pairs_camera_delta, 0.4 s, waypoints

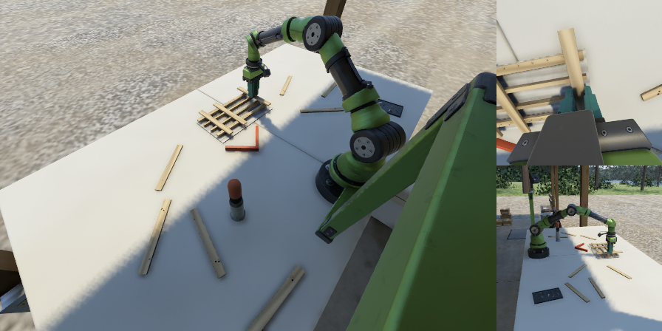R 25 -352 863, 0 59 81, 69 -59 42, 22. Camera 1297, 0 -59 -80

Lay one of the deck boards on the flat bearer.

position x=+3 y=+3 z=+6 rotation rx=+0.0 ry=+0.3 rz=+0.4 grip=-10
